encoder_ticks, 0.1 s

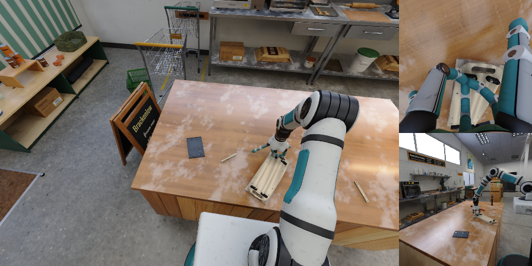R joints 13 56 90 -9 36 159, 606 -149 29, -5 -9 -99, -96 -26 7, 0, tips 0 -7 132, 106 -34 135, 5 6 132, -5 6 132, -109 -36 133. Torso joints 720. Base. Camera 18 197 900, 61 9 -78, 15 -99 0
2194,2682,3075,1942,2461,3860,0,0,-7,132,106,-34,135,5,6,132,-5,6,132,-109,-36,133,720,0,0,2048

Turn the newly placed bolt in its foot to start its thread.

2194,2680,3073,1944,2466,3790,3,0,-10,132,108,-35,134,6,8,132,-5,7,132,-109,-36,133,720,0,0,2048
